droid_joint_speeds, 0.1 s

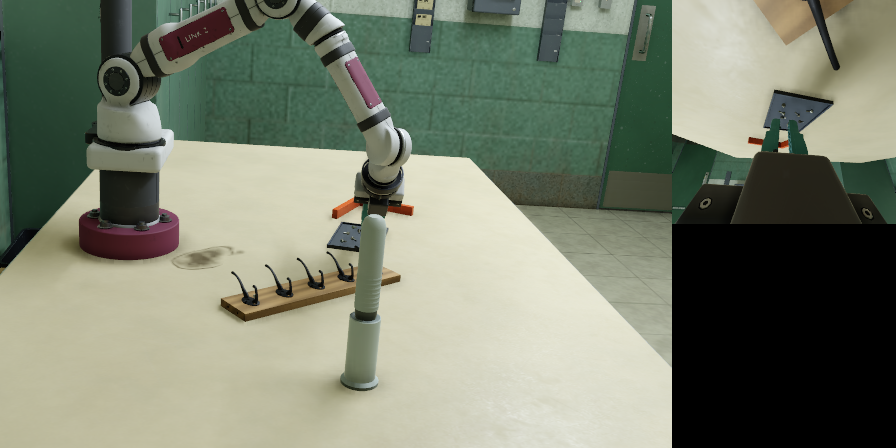R joints 19 53 92 29 71 22, 427 20 813, 3 67 -74, -100 7 2, 11. Camera 238 -1351 1252, 9 95 -31, 99 -7 8

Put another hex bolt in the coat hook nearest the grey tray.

[-0.05, 0.22, -0.12, 0.11, 0.02, -0.17, 0.86]
